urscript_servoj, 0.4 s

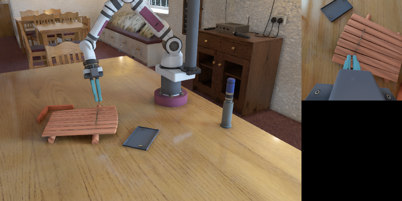R joints 19 36 108 20 56 -147, 375 -15 85, 3 44 -90, 100 -6 0, 6. Camera 664 1038 550, -43 -81 -41, -88 47 -1
servoj([0.3233, 0.6342, 1.8924, 0.3529, 0.9833, -2.5614])
rq_move(236)

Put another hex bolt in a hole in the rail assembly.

servoj([0.3949, 0.7378, 1.8249, 0.3697, 1.0323, -2.6261])
rq_move(255)
